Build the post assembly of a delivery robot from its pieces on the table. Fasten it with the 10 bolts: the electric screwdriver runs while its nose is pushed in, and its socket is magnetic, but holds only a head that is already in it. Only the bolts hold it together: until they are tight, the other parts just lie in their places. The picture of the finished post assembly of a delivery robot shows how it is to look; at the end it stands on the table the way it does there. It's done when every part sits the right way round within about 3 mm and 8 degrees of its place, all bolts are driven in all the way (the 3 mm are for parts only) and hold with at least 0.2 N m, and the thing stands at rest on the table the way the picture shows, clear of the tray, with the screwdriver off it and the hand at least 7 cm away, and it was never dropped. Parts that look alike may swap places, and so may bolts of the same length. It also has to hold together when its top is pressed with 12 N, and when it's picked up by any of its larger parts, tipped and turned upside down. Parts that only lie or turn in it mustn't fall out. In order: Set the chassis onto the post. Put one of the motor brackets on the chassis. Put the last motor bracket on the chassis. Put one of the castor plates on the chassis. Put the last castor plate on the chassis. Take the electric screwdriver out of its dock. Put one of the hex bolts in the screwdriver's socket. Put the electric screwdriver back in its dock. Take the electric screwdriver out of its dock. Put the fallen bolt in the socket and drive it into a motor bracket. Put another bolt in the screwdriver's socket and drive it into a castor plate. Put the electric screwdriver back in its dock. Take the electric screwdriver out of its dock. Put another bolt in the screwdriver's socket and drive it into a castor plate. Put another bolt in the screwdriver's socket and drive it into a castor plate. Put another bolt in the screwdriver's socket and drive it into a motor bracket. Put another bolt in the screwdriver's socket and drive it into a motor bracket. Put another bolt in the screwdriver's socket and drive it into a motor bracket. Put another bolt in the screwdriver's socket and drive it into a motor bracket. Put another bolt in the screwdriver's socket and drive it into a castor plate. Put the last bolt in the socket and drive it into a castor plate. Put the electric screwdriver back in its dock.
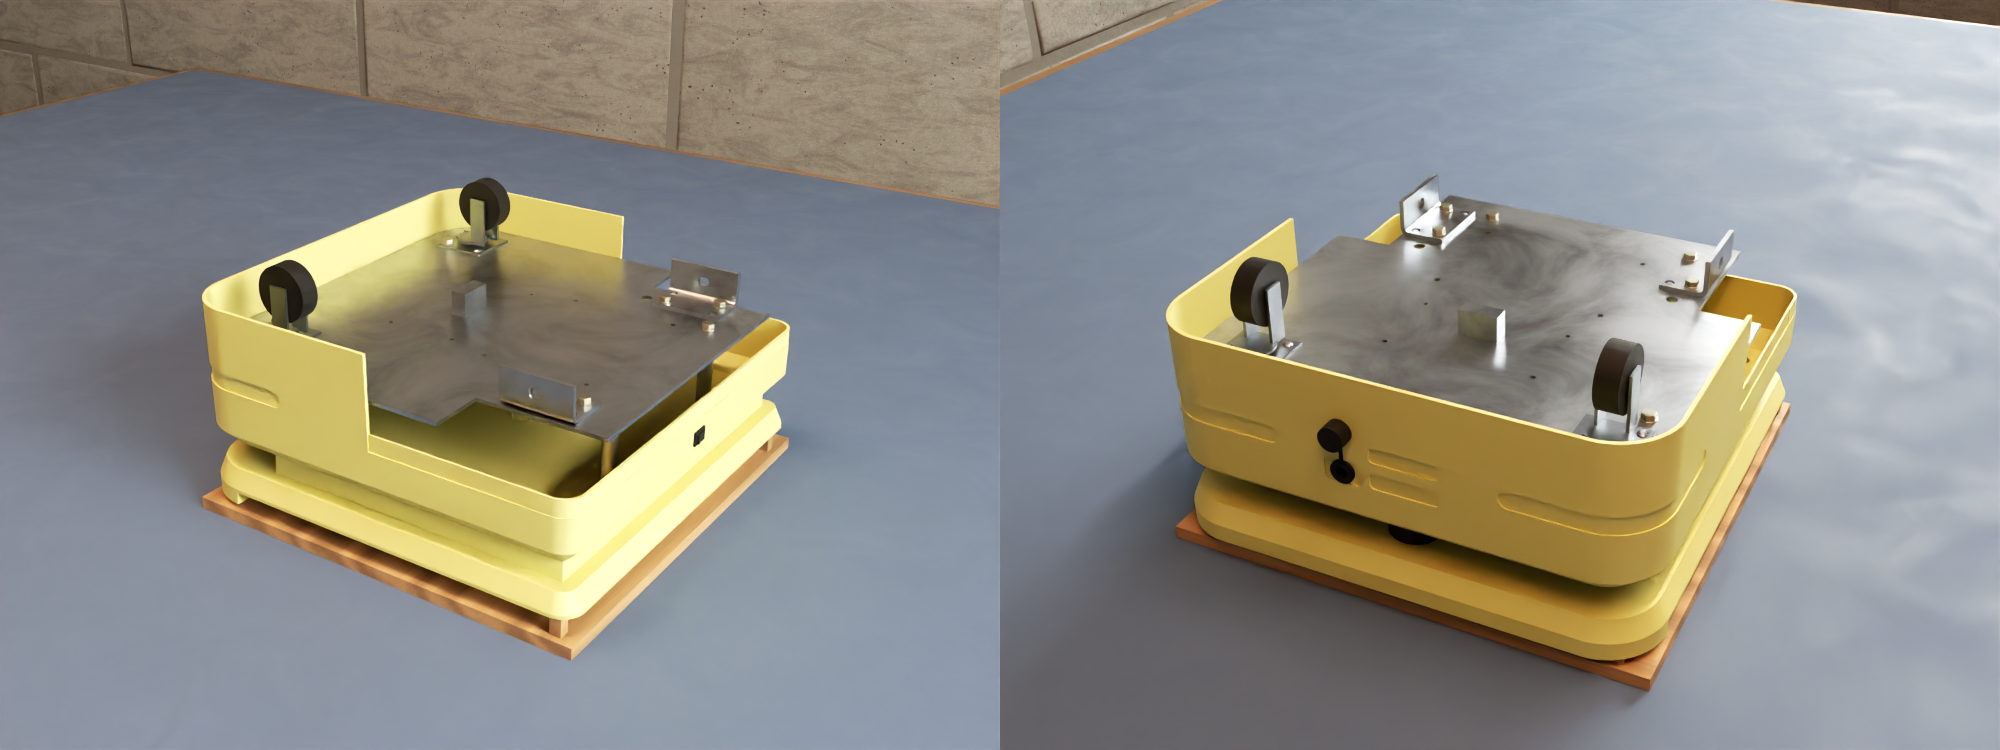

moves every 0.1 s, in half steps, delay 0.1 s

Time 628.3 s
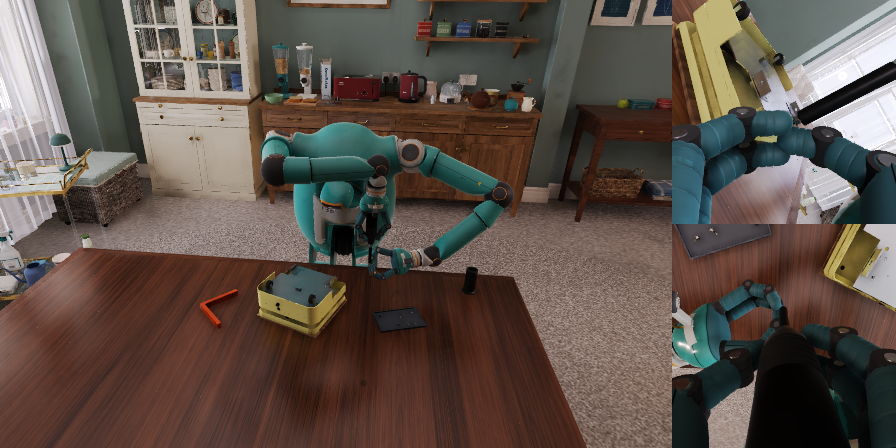C527 R530672561497600501400497501022t500480646i512520646m488519647e457615555 L528701561403501475485418555000t500505629i512497630m488497630e637648588

R500498500500498500500 L500496500
R501498502500470500500 L500496500
R499498503500426500500
R499498503500400500500 Li500503498
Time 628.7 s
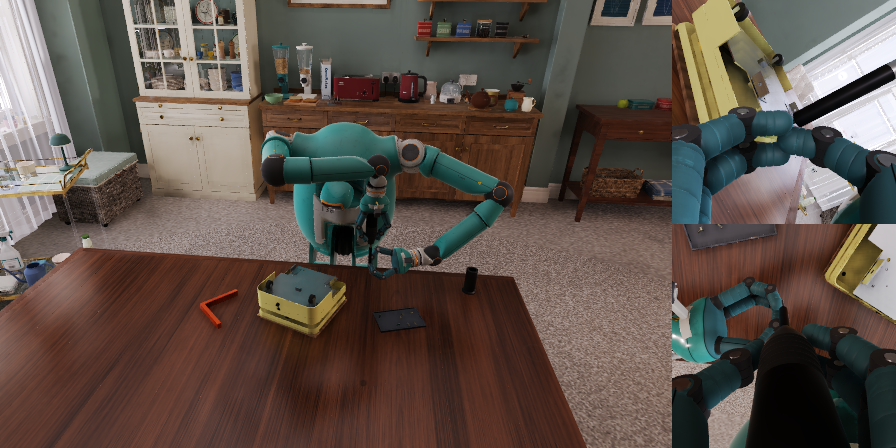C527 R530672561496600501401497484022t500480646i512520646m488519647e457615555 L528700561403501475485418555000t500505629i512497630m488497630e637648588

R497500504500398500500
R498500501500452500500 L498498501
R500498500500534500500
R502498499500588500500
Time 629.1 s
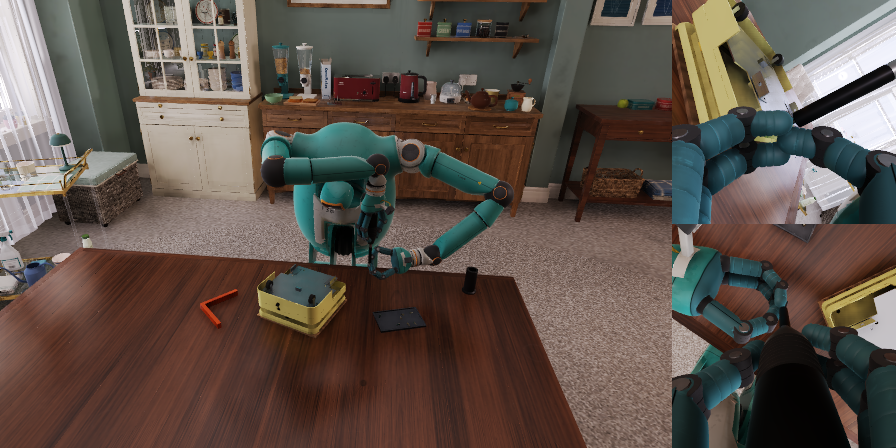C527 R530672561496600499419496441022t500480646i512520646m488519647e457616555 L528700561403501475485418555000t500504629i512497630m488497630e637648588

R502500499500606500500
R501500497500610500500
R500500496500610500500 Lt500495497i500504498
R498498496500608500500
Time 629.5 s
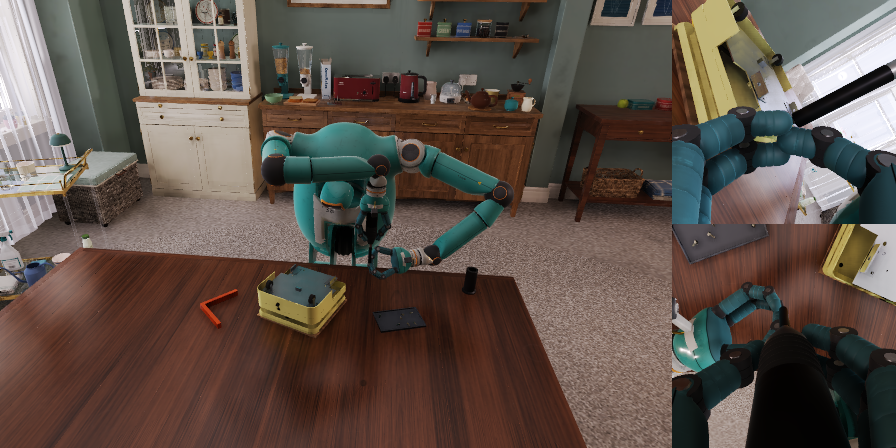C527 R530672561497600501401496516022t500480646i512520646m488519647e457615555 L528700561403501475485418555000t500504629i512497630m488497630e637648588

R498498496500604500500 Lt500496497
R499498498500548500500 Li500503498m500503499
R501500502500466500500
R502500504500412500500
